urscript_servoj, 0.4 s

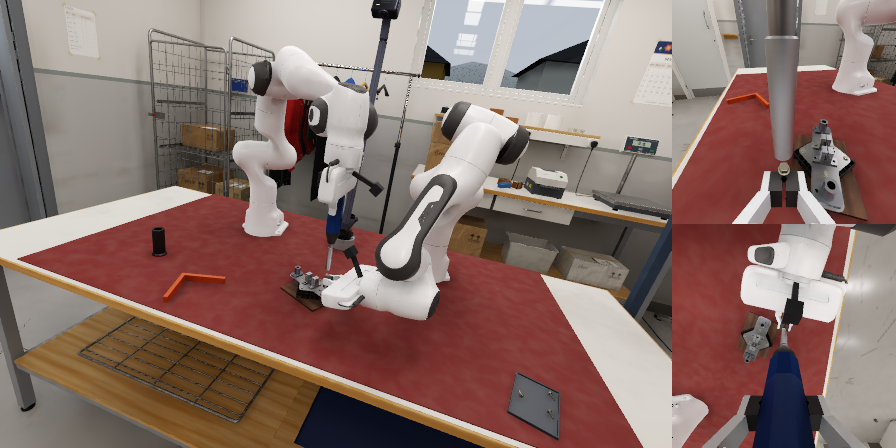R joints 39 16 6 97 -2 67 -44, 510 93 331, 0 0 -100, 100 0 0, 34. L joints -19 35 28 126 72 69 26, 511 104 125, -22 -96 -18, -98 22 0, 3. Camera 1262 304 576, -90 -25 -35, -31 94 13
servoj([0.6887, 0.2805, 0.1119, 1.7005, -0.0325, 1.1652, -0.7613]) # right
rq_move(146) # right
servoj([-0.3366, 0.6125, 0.4927, 2.1982, 1.2486, 1.2119, 0.4538]) # left
rq_move(247) # left

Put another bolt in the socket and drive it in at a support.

servoj([0.6884, 0.2826, 0.1123, 1.7052, -0.0329, 1.1590, -0.7613]) # right
rq_move(178) # right
servoj([-0.3374, 0.6124, 0.4922, 2.1984, 1.2477, 1.2124, 0.4534]) # left
rq_move(254) # left
